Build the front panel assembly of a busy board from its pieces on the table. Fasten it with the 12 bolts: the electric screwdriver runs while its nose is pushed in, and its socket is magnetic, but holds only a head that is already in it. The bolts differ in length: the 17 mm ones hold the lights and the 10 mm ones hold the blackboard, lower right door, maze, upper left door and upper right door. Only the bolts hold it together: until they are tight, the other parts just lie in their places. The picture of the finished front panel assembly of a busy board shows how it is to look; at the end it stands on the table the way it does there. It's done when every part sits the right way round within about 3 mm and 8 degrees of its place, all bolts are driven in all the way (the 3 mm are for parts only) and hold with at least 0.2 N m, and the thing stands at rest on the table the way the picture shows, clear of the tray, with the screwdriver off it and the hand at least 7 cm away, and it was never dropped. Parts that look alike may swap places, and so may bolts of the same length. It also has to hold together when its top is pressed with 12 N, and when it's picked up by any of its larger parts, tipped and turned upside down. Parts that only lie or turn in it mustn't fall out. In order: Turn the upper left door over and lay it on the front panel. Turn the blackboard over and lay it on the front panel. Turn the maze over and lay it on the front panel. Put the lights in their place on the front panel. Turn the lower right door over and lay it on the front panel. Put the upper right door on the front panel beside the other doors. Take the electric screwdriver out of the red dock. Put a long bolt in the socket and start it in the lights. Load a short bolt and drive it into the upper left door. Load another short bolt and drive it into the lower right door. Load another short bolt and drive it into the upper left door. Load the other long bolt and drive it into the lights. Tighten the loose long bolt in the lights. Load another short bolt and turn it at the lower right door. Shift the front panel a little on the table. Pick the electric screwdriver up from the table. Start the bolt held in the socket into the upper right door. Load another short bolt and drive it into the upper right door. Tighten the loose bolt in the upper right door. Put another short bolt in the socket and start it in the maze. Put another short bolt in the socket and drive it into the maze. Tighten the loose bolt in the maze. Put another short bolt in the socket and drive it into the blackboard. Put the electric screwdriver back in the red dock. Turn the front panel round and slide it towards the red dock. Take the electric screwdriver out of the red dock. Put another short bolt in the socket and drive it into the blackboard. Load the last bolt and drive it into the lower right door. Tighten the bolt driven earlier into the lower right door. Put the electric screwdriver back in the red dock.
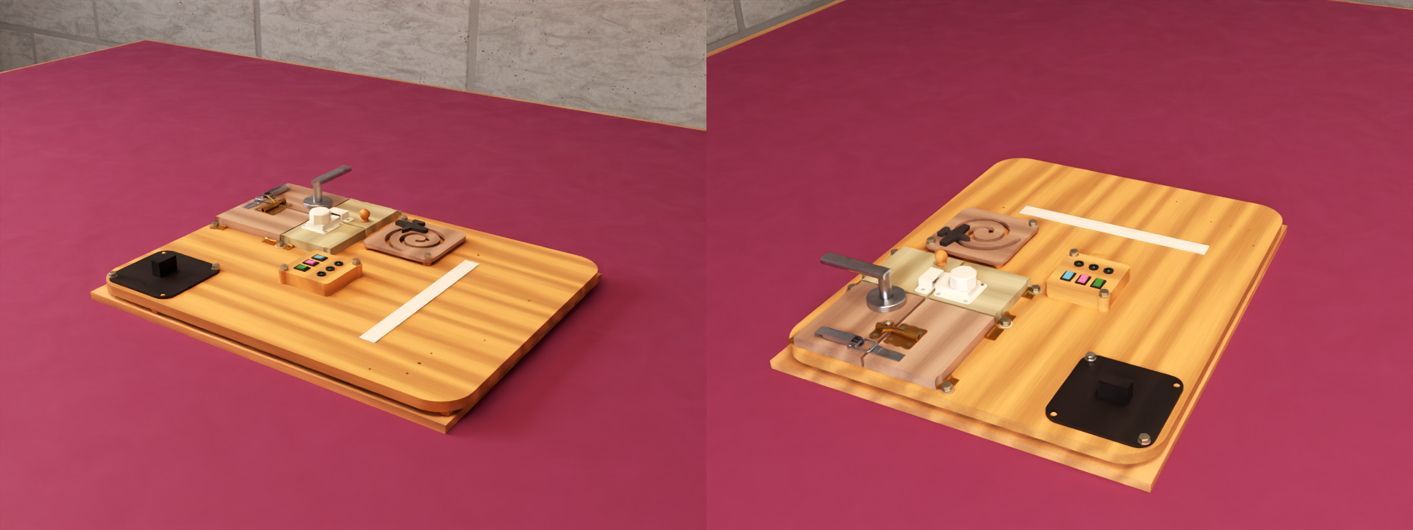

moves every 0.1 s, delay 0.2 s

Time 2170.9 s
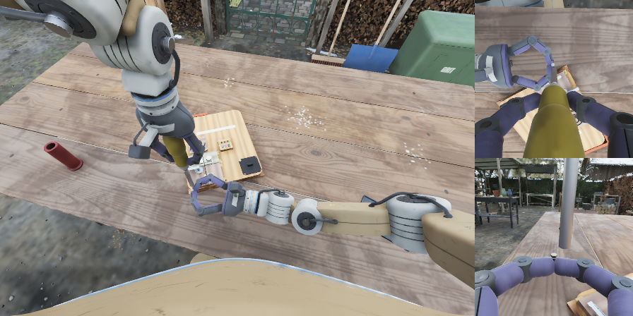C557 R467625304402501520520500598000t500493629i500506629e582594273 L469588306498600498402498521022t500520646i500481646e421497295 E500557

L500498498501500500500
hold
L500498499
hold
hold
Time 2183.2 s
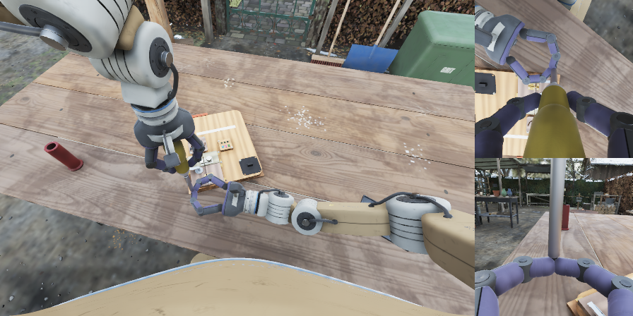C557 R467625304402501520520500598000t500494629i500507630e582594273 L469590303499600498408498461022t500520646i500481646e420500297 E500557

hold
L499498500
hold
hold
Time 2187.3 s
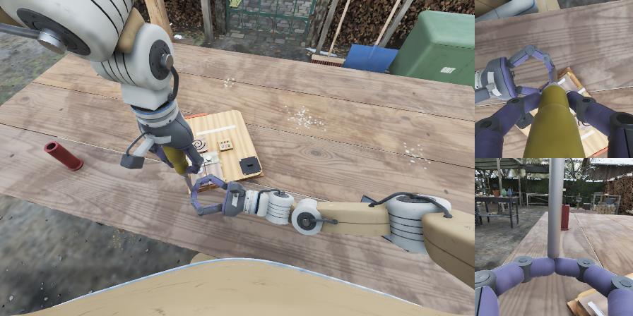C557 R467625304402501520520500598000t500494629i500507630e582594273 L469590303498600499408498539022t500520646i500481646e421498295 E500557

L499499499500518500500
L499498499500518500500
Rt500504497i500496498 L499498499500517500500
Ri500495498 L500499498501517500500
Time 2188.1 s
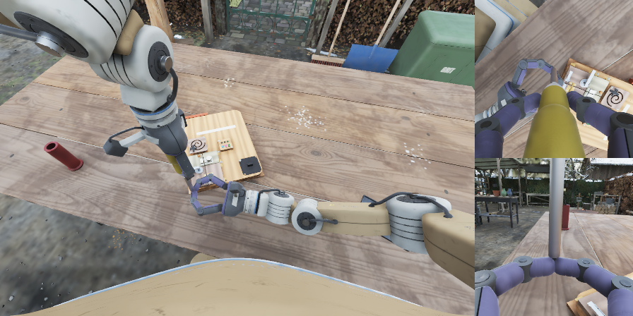C557 R467625304402501520520500598000t500494629i500507630e582594273 L468590303498600500438498579022t500520646i500481646e421496294 E500557

Rt500505496i500494497 L501498499500482500500
L501499499500482500500
L500499499500482500500
L500498499500483500500
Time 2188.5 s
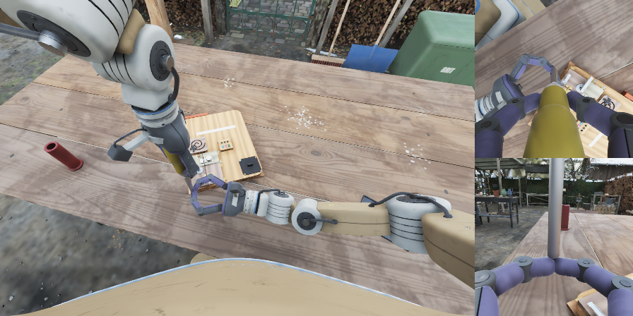C557 R467625304402501520520500598000t500494629i500507630e582594273 L469590303497600500423498563022t500520646i500481646e421496294 E500557

L500498499500483500500
L500498499500482500500
L499499499500482500500
L499499499500482500500e499501500
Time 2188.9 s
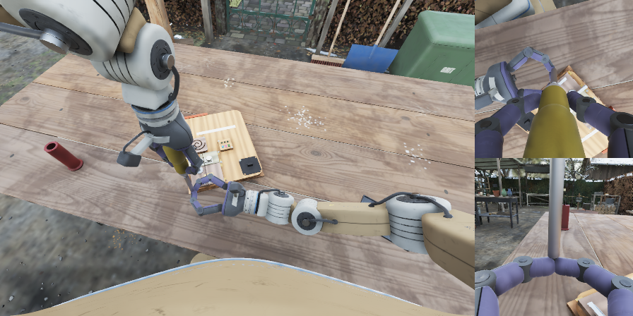C557 R467625304402501520520500598000t500494629i500507630e582594273 L469590303498600499410498544022t500520646i500481646e421497295 E500557

L500498499500483500500
L500498498500483500500
L500498498500482500500
L500499499500482500500
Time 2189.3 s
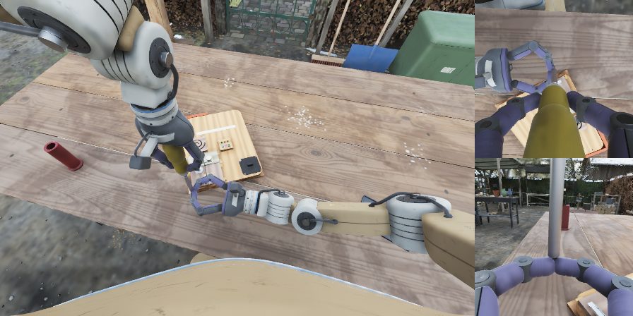C557 R467625304402501520520500598000t500494629i500507630e582594273 L468590303498600498401498515022t500520646i500481646e420498295 E500557

L501499499500482500500
Rt500504497i500496498 L501499499500482500500
Rt500503498i500497499 L501498499501482500500
L500498499501483500500
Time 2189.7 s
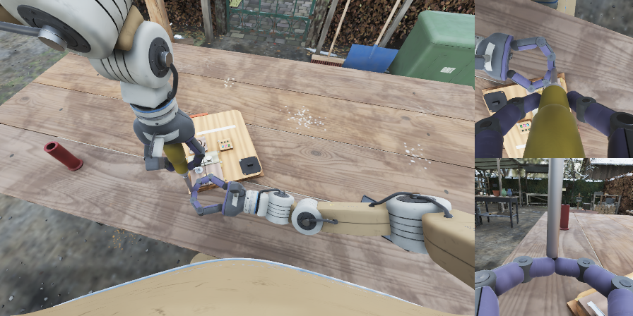C557 R467625304402501520520500598000t500494629i500507630e582594273 L469590303498600498401498488022t500520646i500481646e420499296 E500557

Ri500496499 L500499499500483500500e500501500
L500499499500488500500
Rt500504497i500496498 L500498499500495500500
Ri500495497
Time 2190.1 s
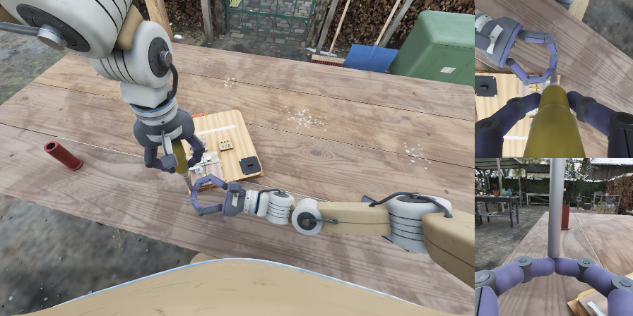C557 R467625304402501520520500598000t500494629i500507630e582594273 L469590303499600498407498463022t500520646i500481646e420500296 E500557

Rt500505497i500494497
Rt500505496i500494496 L500497499
hold
hold
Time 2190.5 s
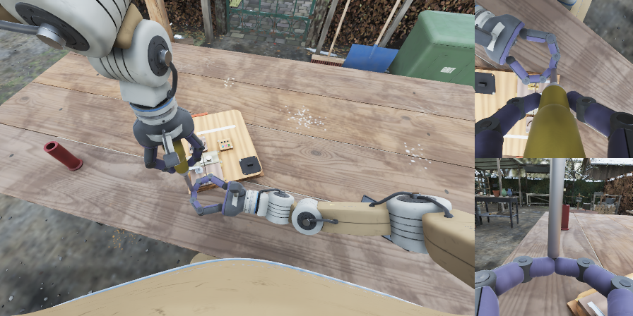C557 R467625304402501520520500598000t500494629i500507630e583594273 L469589303499600498408498461022t500520646i500481646e419500296 E500557

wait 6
L500497498
L500496499
L500495499500501500500
L500494499500505500500
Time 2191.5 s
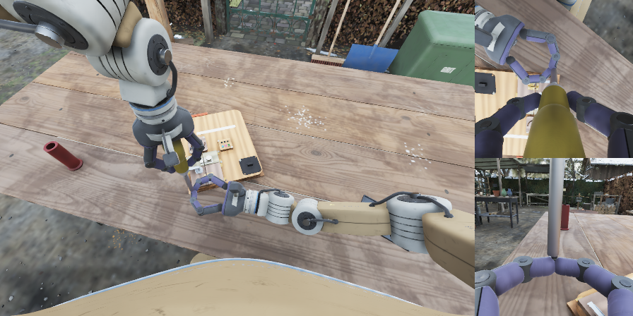C557 R467625304402501520520500598000t500494629i500507630e583594273 L469589303499600498408498461022t500520646i500481646e419499296 E500557

L500494500500511500500
L500495501500517500500
L501496502500524500500
L501497503500528500500
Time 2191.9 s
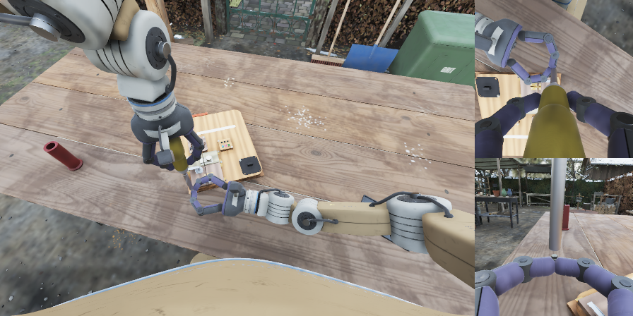C557 R467625304402501520520500598000t500494629i500507630e583594273 L469587304499600498404498472022t500520646i500481646e419498296 E500557

L501499503500526500500
R500499499 L500499502501520500500e504496499
L500499500501513500500
L500499499500508500500
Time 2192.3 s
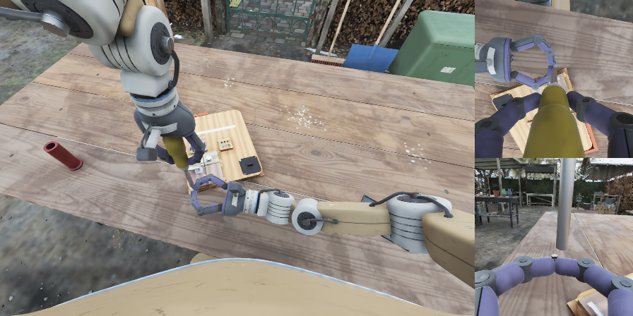C557 R467625304402501520520500598000t500494629i500507630e583594273 L469587305498600498400498509022t500520646i500481646e420498295 E500557

hold
hold
hold
hold
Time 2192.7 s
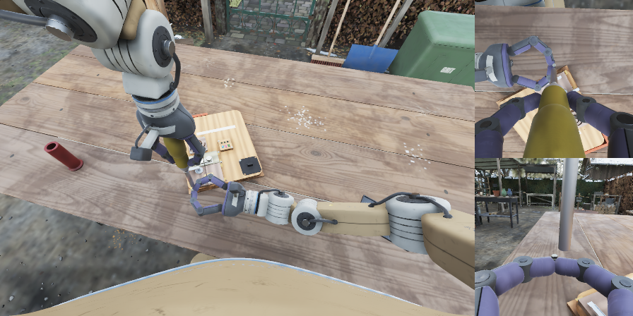C557 R467625304402501520520500598000t500494629i500507630e582594273 L469588306498600498402498520022t500520646i500481646e421497295 E500557

hold
hold
hold
hold
hold
hold
hold
hold
hold
hold
hold
hold
hold
Li500543473
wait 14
L500499498500497500500
L499500496500490500500
L499501495500485500500
L499501494500484500500
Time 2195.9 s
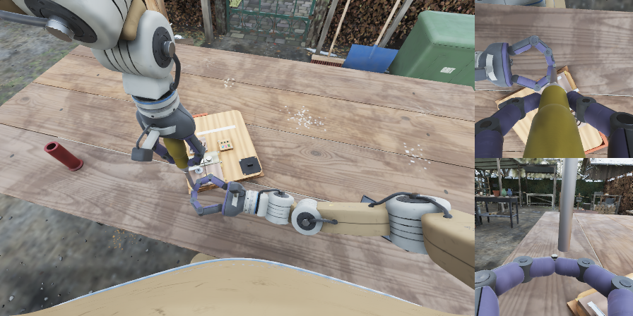C557 R467625304402501520520500598000t500494629i500507630e582594273 L469588305498600498401498516022t500520646i500481646e421497295 E500557

L499499495500484500500
L499499497500484500500
L500499498500484500500
L500499499500484500500
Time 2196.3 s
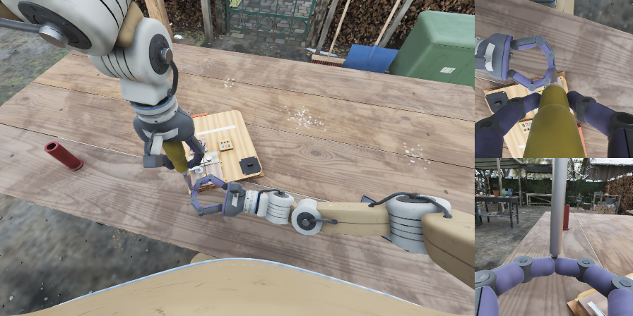C557 R467625304402501520520500598000t500494629i500507630e582594273 L468589304498600498400498491022t500520646i500481646e420499296 E500557

Rt500505497 L500499499500484500500e500501500
L501499499500484500500
L501498498501488500500
Ri500493496 L500498497501494500500
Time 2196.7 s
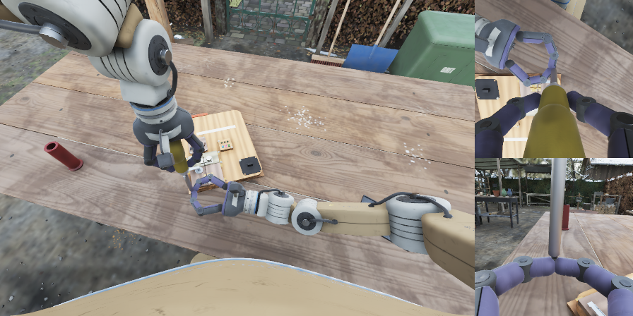C557 R467625304402501520520500598000t500494629i500507630e582594273 L468590304499600497405498468022t500520646i500481646e419500296 E500557

L499498498
L499498499
L499499500
hold
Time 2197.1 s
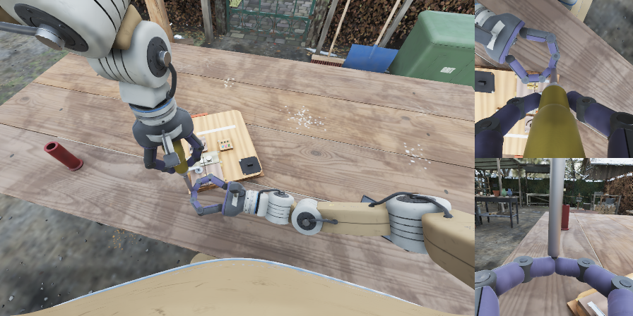C557 R467625304402501520520500598000t500494629i500507630e582594273 L468590303499600498409498460022t500520646i500481646e419500296 E500557

hold
L501498499
hold
L501499498
hold
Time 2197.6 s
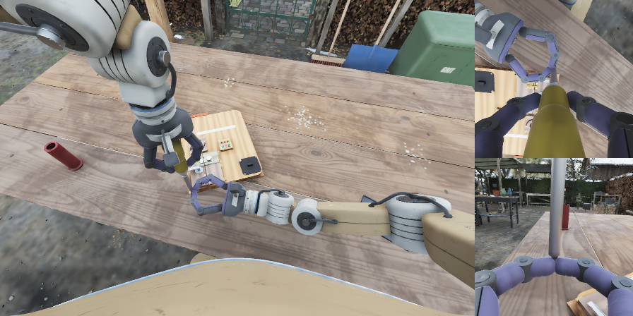C557 R467625304402501520520500598000t500494629i500507630e582594273 L468590304499600498408498460022t500520646i500481646e419500297 E500557

hold
L499498499
hold
hold
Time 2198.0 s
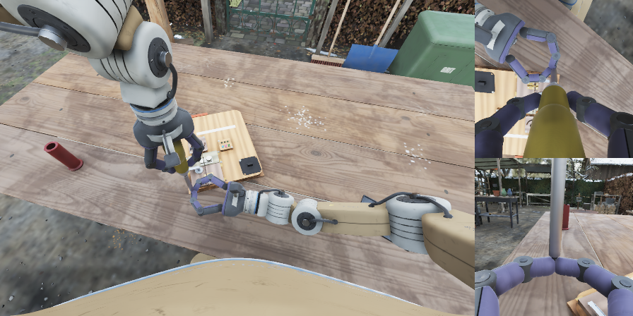C557 R467625304402501520520500598000t500494629i500507630e582594273 L468590303499600498408498460022t500520646i500481646e419500297 E500557

hold
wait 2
L500499499500502500500
L500499499500509500500
L500498498500515500500
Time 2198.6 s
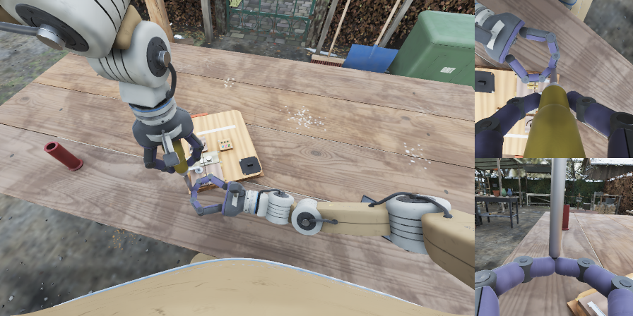C557 R467625304402501520520500598000t500494629i500507630e582594273 L468590304499600498408498460022t500520646i500481646e419500297 E500557

L500498498500518500500
L500498499500518500500
L500498499500517500500
L500499499500517501500e504496498
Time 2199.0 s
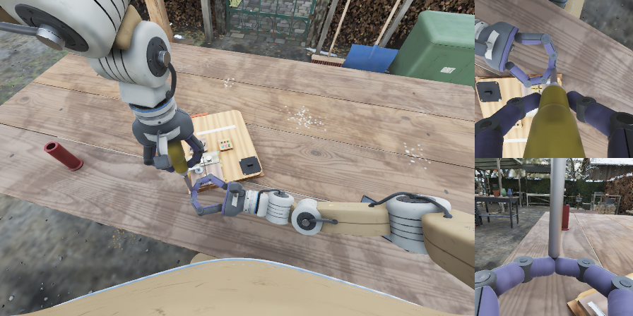C557 R467625304402501520520500598000t500494629i500507630e582594273 L468590303499600498402499478022t500520646i500481646e419500296 E500557

L500499499500518501500
L500498498500518500500
L500498498500517500500
L500498499500518500500
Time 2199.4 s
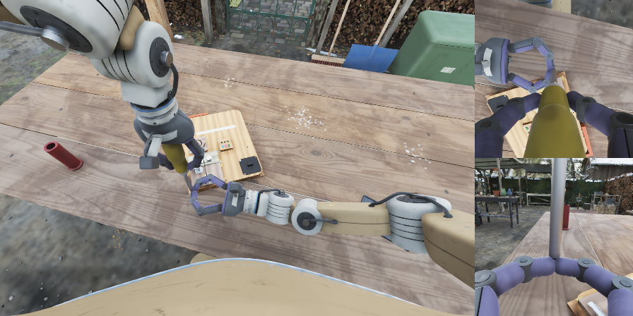C557 R467625304402501520520500598000t500494629i500507630e582594273 L468590304498600498400498501022t500520646i500481646e420498296 E500557

L500498499500518500500
L500498499500517500500
L500498499500517500500
L500498499500518500500
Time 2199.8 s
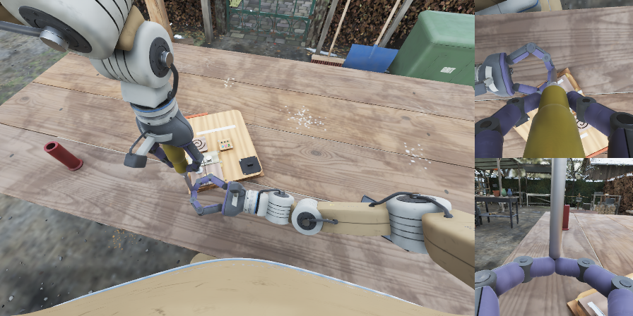C557 R467625304402501520520500598000t500494629i500507630e582594273 L468590304498600498404498528022t500520646i500481646e420498295 E500557

L500498499500518500500
L500498499501518500500e502495498
L500498498501518500500
Rt500503498i500496498 L499498498500518500500
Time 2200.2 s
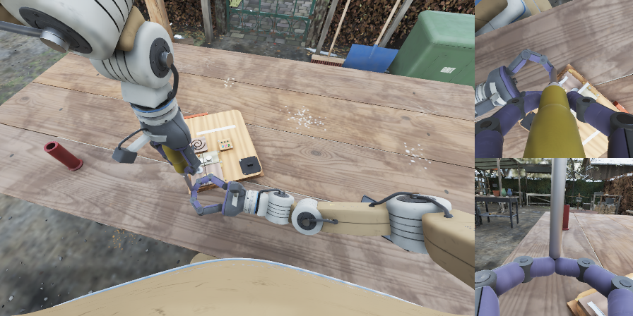C557 R467625304402501520520500598000t500494629i500507630e582594273 L468590304498600499415499552022t500520646i500481646e421497295 E500557

L499498499500517500500
L500498499500513500500
Rt500504497i500494497 L501498498500500500500
L501498498500488500500
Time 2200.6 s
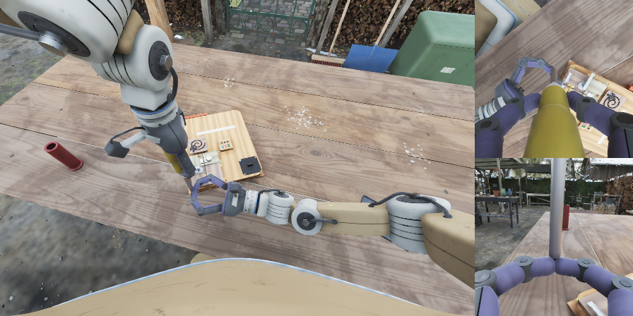C557 R467625304402501520520500598000t500494629i500507630e582594273 L468590304498600500434499575022t500520646i500481646e421496294 E500557

Rt500505497i500493496 L501498499500482500500
L500498500500481500500
L500498499500482500500
L500498499500482500500e500500500
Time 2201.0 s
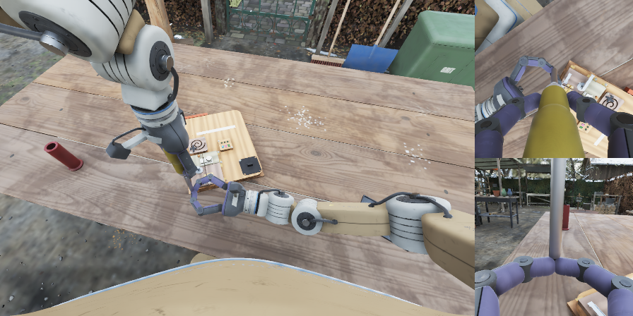C557 R467625304402501520520500598000t500494629i500507630e582594273 L468590304498600499426499568022t500520646i500481646e421497295 E500557

Rt500504497i500494497 L500498499500482500500
Rt500502498i500496498 L500498499500483500500
L500498499500482500500
Rt500503498 L500498499500482500500
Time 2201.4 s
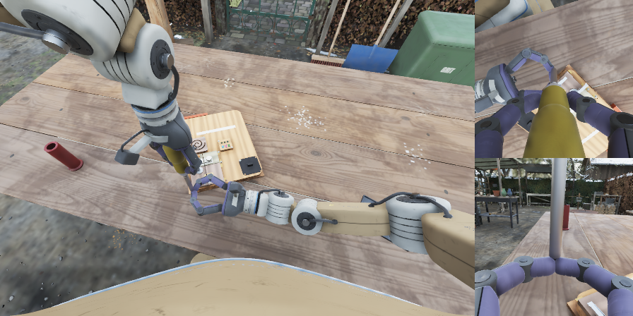C557 R467625304402501520520500598000t500494629i500507630e582594273 L468590304498600499411498545022t500520646i500481646e421497295 E500557

Ri500495497 L499498498501482500500
Rt500504497i500494497 L499498498501483500500
Rt500505497i500493496 L500498498500483500500
Rt500504497 L501498499500483500500
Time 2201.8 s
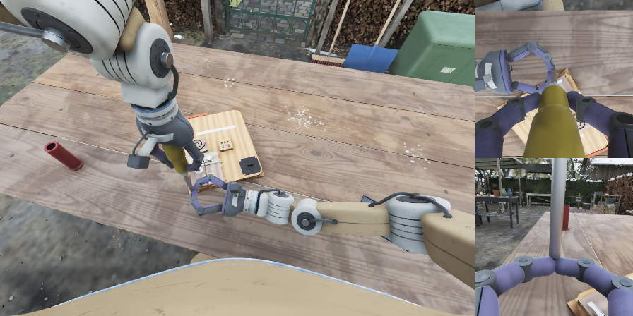C557 R467625304402501520520500598000t500494629i500507630e582594273 L468590304498600498402498520022t500520646i500481646e420498296 E500557

Rt500503498i500496498 L501498499500482500500
L500498499500482501500e501500500
Rt500504497i500495497 L500498499500482501500
Ri500494497 L500498499500482500500
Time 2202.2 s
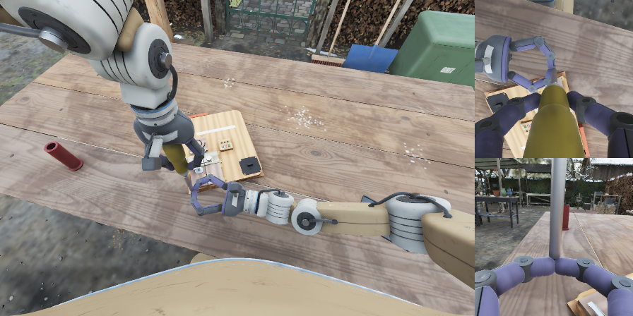C557 R467625304402501520520500598000t500494629i500506630e582594273 L468590304499600498400499497022t500520646i500481646e420500296 E500557

Rt500505497i500493496 L500498499500482500500
Rt500503498i500496498 L500498499500484500500
L500498499500491500500
hold
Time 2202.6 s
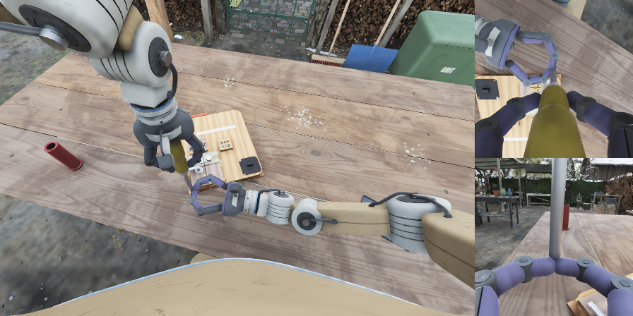C557 R467625304402501520520500598000t500494629i500506630e582594273 L468590304499600498405498470022t500520646i500481646e419500297 E500557

Rt500504497i500494497 L500497498
hold
Rt500505497i500493496 L500497499
L500497499
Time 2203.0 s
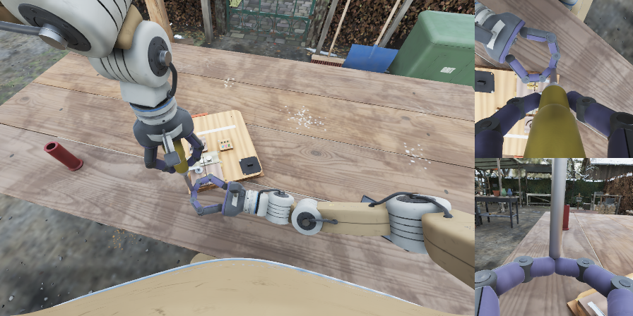C557 R467625304402501520520500598000t500494629i500506630e582594273 L468590304499600497409498459022t500520646i500481646e419500297 E500557

Rt500505496
Rt500504497i500494497
Rt500503498i500496498
hold
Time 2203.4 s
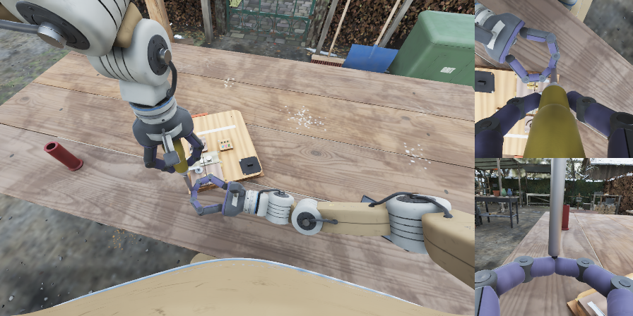C557 R467625304402501520520500598000t500494629i500506630e582594273 L468589303499600497409498460022t500520646i500481646e419500297 E500557

hold
hold
L500498499
hold
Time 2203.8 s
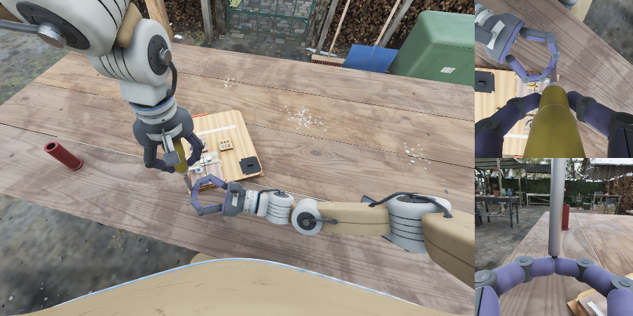C557 R467625304402501520520500598000t500494629i500506630e582594273 L468589304499600497409498460022t500520646i500481646e419500297 E500557

hold
L501499499
L500499498
hold
L499498498
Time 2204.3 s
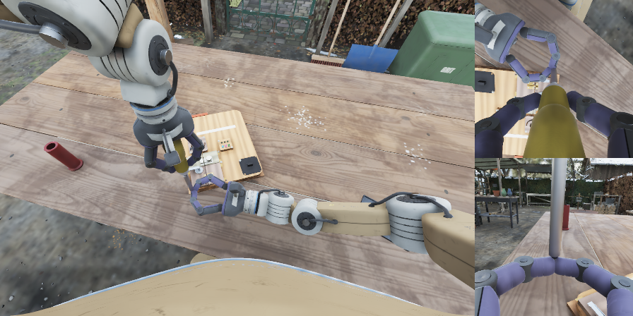C557 R467625304402501520520500598000t500494629i500506630e582594273 L468590304499600497409498460022t500520646i500481646e419500297 E500557

L499498499
hold
L500498500
hold
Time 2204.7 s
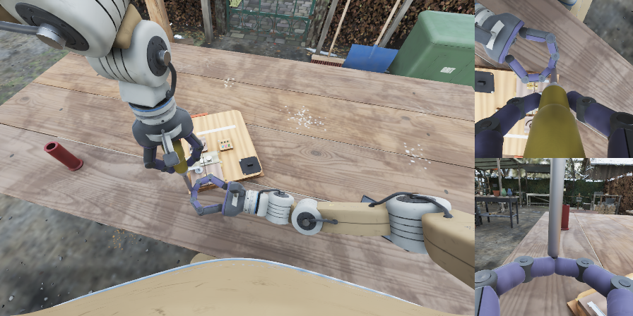C557 R467625304402501520520500598000t500494629i500506630e582594273 L468590303499600497409498460022t500520646i500481646e419500297 E500557

L501499498
hold
hold
hold
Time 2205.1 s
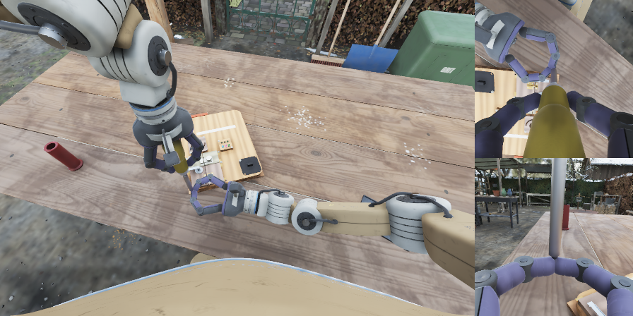C557 R467625304402501520520500598000t500494629i500506630e582594273 L468590303499600497409498460022t500520646i500481646e419500297 E500557

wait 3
L500498499500506500500
L500498499500513500500
L500498499500517500500
L500498499500518500500e502496498
